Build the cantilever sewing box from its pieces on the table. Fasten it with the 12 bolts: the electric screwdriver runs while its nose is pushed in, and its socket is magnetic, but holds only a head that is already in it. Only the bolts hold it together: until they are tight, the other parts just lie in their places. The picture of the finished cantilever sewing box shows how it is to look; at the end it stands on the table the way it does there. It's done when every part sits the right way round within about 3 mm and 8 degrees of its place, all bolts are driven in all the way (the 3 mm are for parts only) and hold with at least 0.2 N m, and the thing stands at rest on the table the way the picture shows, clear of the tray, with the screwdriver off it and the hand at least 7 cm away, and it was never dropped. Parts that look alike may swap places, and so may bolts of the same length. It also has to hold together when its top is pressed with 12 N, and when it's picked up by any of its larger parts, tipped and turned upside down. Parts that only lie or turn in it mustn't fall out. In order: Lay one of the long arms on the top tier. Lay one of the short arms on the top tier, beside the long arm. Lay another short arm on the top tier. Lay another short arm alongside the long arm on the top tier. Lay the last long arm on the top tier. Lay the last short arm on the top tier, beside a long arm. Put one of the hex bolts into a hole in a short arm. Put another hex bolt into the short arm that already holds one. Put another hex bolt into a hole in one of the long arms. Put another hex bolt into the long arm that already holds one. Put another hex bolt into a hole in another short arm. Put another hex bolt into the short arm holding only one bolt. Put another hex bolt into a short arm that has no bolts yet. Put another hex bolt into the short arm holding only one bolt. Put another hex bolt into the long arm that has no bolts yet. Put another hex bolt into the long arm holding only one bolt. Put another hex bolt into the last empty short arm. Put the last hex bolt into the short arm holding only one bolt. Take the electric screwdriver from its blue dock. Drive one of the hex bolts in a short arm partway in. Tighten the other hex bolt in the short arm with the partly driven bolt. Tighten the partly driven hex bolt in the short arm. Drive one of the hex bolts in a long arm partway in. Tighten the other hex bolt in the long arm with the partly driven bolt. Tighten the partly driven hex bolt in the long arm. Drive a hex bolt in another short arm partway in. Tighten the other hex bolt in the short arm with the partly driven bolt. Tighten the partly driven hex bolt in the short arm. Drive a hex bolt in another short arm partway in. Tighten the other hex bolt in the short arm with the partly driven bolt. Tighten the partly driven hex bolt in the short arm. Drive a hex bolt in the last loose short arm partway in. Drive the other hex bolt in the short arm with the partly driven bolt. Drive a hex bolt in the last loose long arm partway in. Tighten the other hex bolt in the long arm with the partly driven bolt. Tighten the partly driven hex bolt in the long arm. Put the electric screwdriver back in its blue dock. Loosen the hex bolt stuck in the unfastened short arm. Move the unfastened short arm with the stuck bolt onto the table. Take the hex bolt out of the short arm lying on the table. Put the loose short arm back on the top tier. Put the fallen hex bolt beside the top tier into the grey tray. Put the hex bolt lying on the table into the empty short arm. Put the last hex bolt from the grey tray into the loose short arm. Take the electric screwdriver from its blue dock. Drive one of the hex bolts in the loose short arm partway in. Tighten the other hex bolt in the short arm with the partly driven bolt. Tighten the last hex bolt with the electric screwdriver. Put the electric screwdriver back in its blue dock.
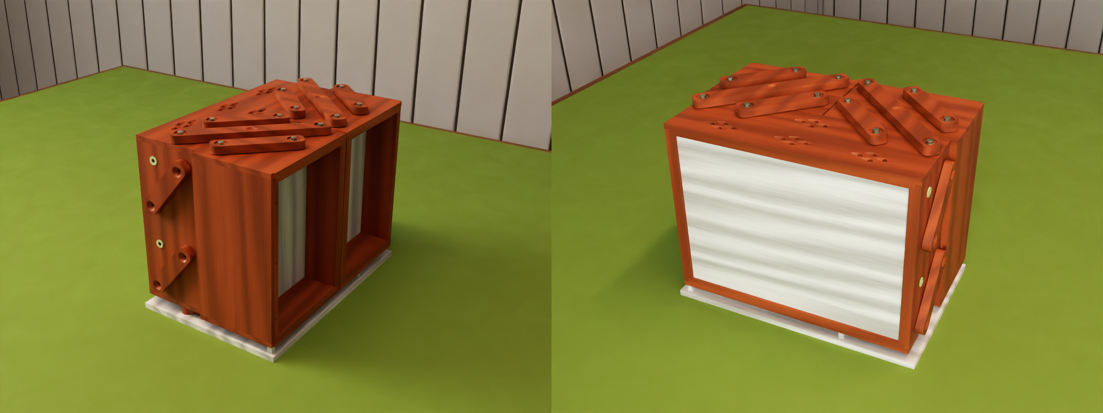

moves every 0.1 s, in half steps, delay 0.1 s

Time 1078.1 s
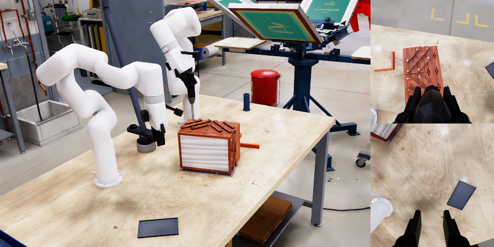C523 R461659583501600500544500410034e366592632 L495624651545586477454500411035e486587770

R449502406
R451500412
R459498430
R469498447
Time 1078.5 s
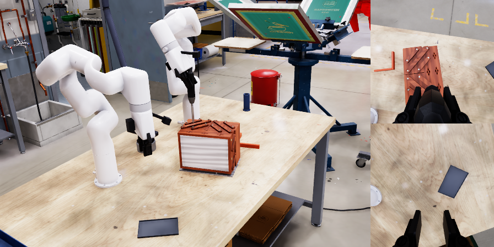C523 R451659564501600500544500410034e368592632 L495624651545586477454501411035e486587770

R483500471
R495500488
hold
hold
